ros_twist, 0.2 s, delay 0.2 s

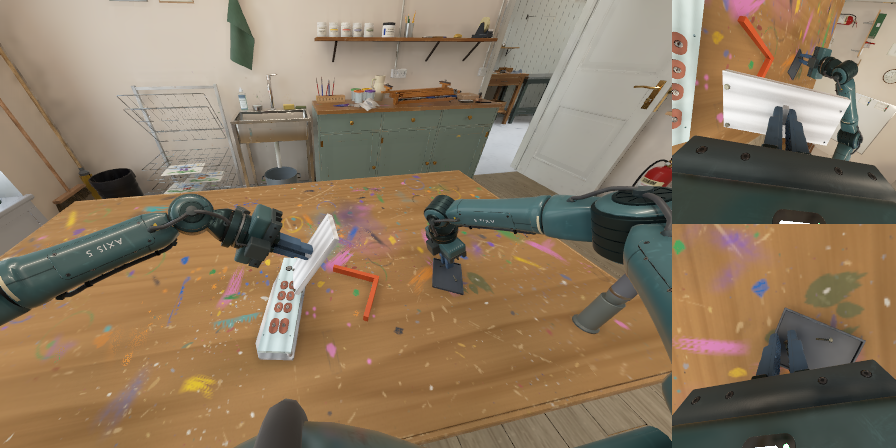R 539 -426 778, 3 -38 -92, -100 -8 0, 12. L 473 -17 951, 0 -85 -53, 0 -53 85, 6. Base. Camera 115 -16 1282, 79 -15 -60, -18 -98 0

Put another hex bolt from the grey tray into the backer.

right_twist: {linear: {x: 0.000, y: 0.000, z: 0.002}, angular: {x: -0.01, y: -0.01, z: 0.00}}
right_gripper: {position: 0.002}
left_twist: {linear: {x: 0.000, y: 0.000, z: 0.000}, angular: {x: 0.00, y: 0.00, z: 0.00}}
left_gripper: {position: 0.000}
cmd_vel: {linear: {x: 0.000, y: 0.000}, angular: {z: 0.00}}
